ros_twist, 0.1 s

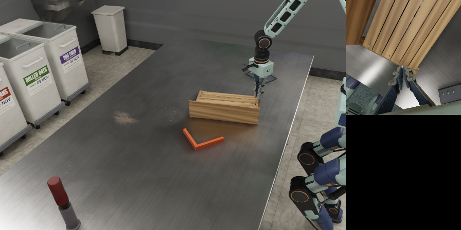R 434 -3 64, -2 -6 -100, 84 -54 2, 6. Base. Camera 193 1237 859, 41 -70 -59, -88 -46 -6

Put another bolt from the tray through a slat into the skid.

twist: {linear: {x: -0.048, y: 0.176, z: -0.009}, angular: {x: 0.46, y: -0.34, z: 0.08}}
gripper: {position: 0.000}
cmd_vel: {linear: {x: 0.000, y: 0.000}, angular: {z: 0.00}}
